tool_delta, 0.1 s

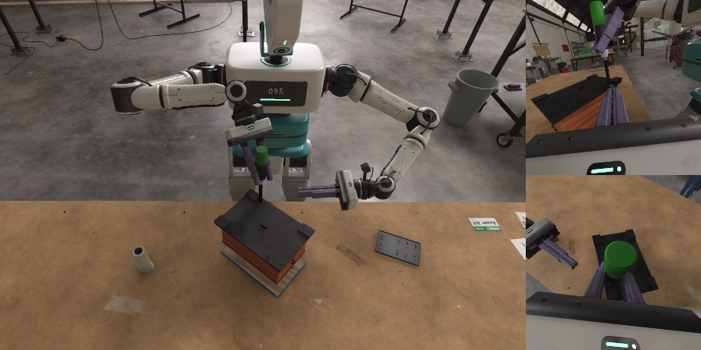R 14 703 655, 30 76 -58, -88 0 -47, 30. L 139 797 685, -99 10 -1, -1 0 100, 2. Base. Camera 1767, 1 72 69, 100 -2 0

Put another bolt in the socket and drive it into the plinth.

R496500504500500500471 L500500500500500500499 B500500500
